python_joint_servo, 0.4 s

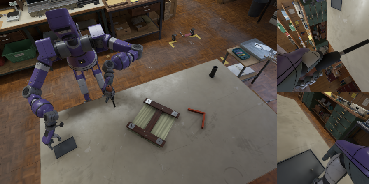R joints 78 44 -51 84 24 -83 86, 620 -337 42, 8 6 -100, 60 -80 0, 34, tips 17 16 124, 15 87 128, 6 43 74, -10 40 66. L joints 107 51 -70 120 27 -60 -19, 626 150 314, 86 39 -33, -38 92 9, 0, tips 65 -96 79, 21 -30 71, 5 -26 63, -11 -25 56. Torso joints 379. Base. Camera 1227 100 1119, -58 19 -79, 37 93 -5
right.servo_j([1.359, 0.767, -0.892, 1.472, 0.424, -1.452, 1.497])
right.gripper.move(0.034)
right.move_thumb(0.017, 0.016, 0.124)
right.move_index(0.015, 0.087, 0.128)
right.move_middle(0.006, 0.043, 0.074)
right.move_ring(-0.010, 0.040, 0.066)
left.servo_j([1.864, 0.895, -1.220, 2.099, 0.478, -1.055, -0.333])
left.gripper.move(0.000)
left.move_thumb(0.065, -0.096, 0.079)
left.move_index(0.021, -0.030, 0.071)
left.move_middle(0.005, -0.026, 0.063)
left.move_ring(-0.011, -0.025, 0.056)
torso.move(0.379)
base.move(0.000, 0.000, 0.000)

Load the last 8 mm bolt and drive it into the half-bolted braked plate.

right.gripper.move(0.070)
right.move_thumb(0.015, -0.012, 0.123)
right.move_index(0.015, 0.105, 0.124)
right.move_ring(-0.010, 0.040, 0.067)
left.servo_j([1.866, 0.895, -1.219, 2.099, 0.486, -1.057, -0.334])
left.move_thumb(0.064, -0.096, 0.080)
left.move_index(0.021, -0.030, 0.069)
left.move_middle(0.006, -0.029, 0.061)
left.move_ring(-0.011, -0.027, 0.052)
